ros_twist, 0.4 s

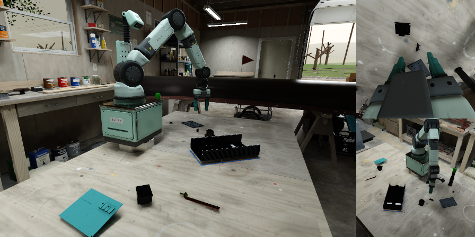R 248 347 160, 0 -1 -100, -79 -61 1, 61. Camera 613 -800 418, -40 88 -26, 91 42 1

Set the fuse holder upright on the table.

twist: {linear: {x: -0.051, y: 0.053, z: -0.155}, angular: {x: 0.01, y: 0.00, z: -0.56}}
gripper: {position: 0.061}
